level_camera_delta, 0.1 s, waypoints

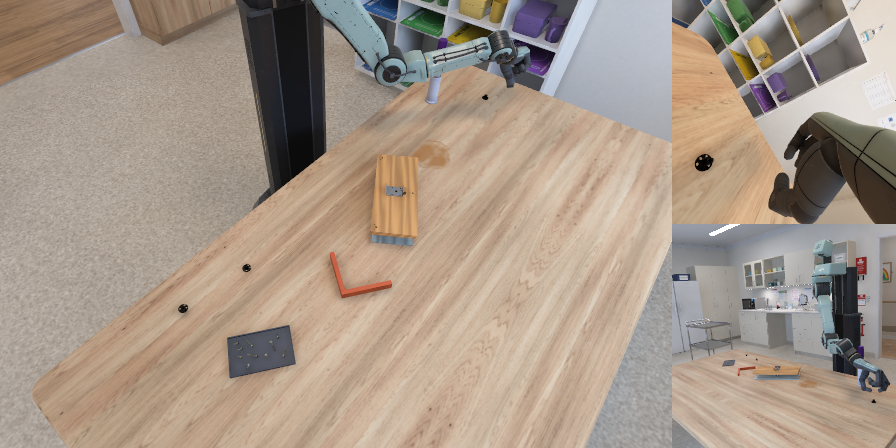R 644 856 1357, 44 90 -3, 46 -20 87, 13, tips 22 34 129, 23 79 131, 8 52 90, -13 49 80. Base. Camera 945, 0 78 63, 100 0 0

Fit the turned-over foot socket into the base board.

R525525497505528520499t500500500i500500500m500499500r500500500 B501500500
